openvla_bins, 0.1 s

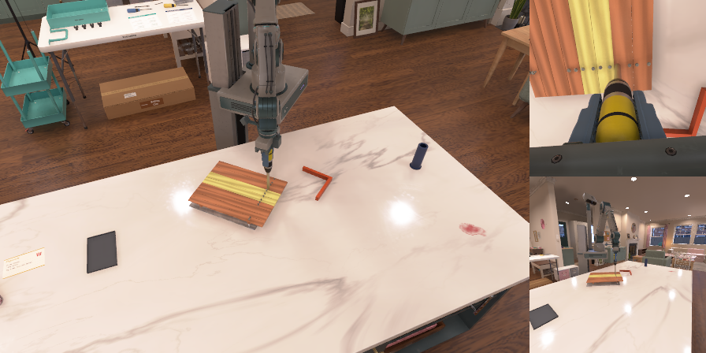R 11 -60 1277, 1 71 70, 40 -65 65, 32. Base. Camera 1047, -1 -71 -70

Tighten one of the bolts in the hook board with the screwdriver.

128 128 128 128 128 128 50 128 128 128
